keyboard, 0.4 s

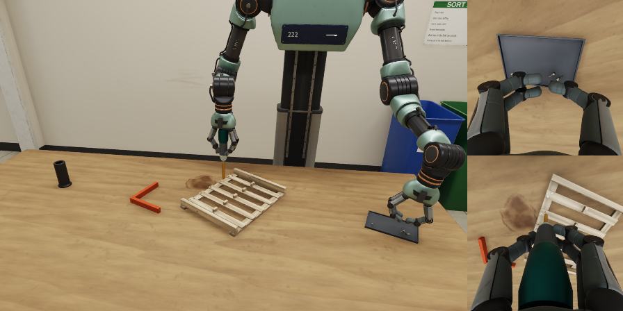R -34 453 1000, -2 100 -1, 96 1 -26, 21, tips 0 -20 145, 12 19 146, -12 17 146. L 520 563 732, -17 98 9, 85 19 -48, 8, tips 0 13 129, 12 -12 130, -12 -12 131. Base. Camera 605, 0 43 90, 100 -1 0

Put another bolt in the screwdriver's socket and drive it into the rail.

R> f3 w6 x15 L> f5 q10
